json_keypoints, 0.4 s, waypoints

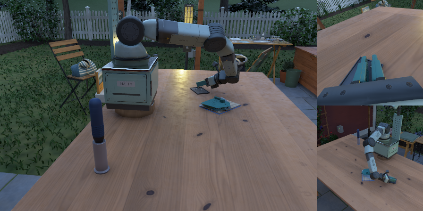R 319 373 795, -76 50 -41, 55 84 0, 13. Camera 261 -1102 1241, -12 92 -38, 99 13 0
{"arm": {"points": [410.9, 313.0, 843.6, 310.0, 358.9, 794.6, 328.3, 386.9, 794.7]}}

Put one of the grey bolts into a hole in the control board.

{"arm": {"points": [409.5, 312.0, 831.8, 308.9, 358.3, 782.9, 327.3, 386.3, 782.9]}}
